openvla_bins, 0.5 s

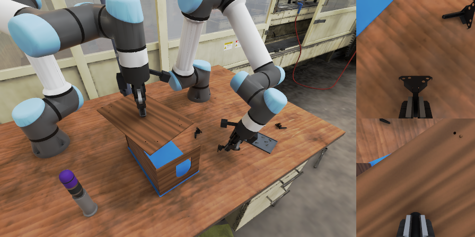R -116 -35 576, 1 77 63, 24 61 -75, 9. L 218 119 769, -34 65 68, 29 -61 74, 5. Camera 1394, -2 -77 -64

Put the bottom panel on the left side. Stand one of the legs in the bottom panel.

154 159 181 129 149 146 0 128 128 128 128 128 128 0
